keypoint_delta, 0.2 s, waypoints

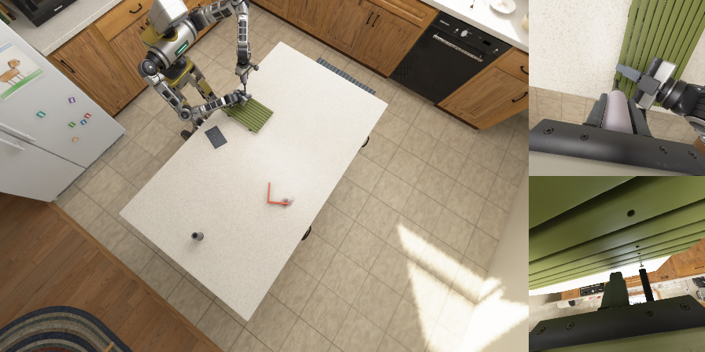R -56 1309 996, 59 57 57, -70 0 72, 0. L -86 1175 1022, 0 100 0, -59 0 -81, 34. Base. Camera 1364, 3 95 30, 100 -4 0

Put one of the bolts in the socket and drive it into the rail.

R500500500 L500501500506501508494501492 B500500500
